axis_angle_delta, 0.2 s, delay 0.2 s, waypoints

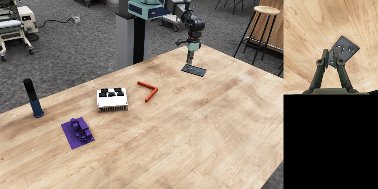R 639 -192 94, 0 -1 -100, -85 52 -1, 12. Base. Camera 1339 -1187 723, -59 52 -61, 64 77 4

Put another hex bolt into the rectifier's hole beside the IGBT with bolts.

position: 1.0 4.4 -1.0; rotation: 0.10 -0.02 1.00 29.8; gripper: 1.2
base: 0.0 -0.1 0.0
